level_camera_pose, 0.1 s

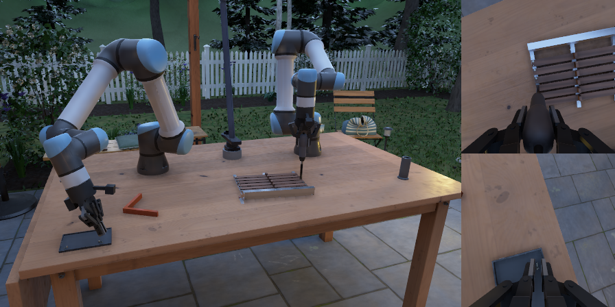R -395 555 925, 35 93 -8, 6 -10 -99, 9. L 312 423 1409, 1 100 -4, -100 1 2, 34. Camera 612, 0 32 95, 100 -1 0
R401639481535593492506490401009 L578606602501600496400501502034

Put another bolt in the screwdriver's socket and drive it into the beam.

L578606602501600496400501502024
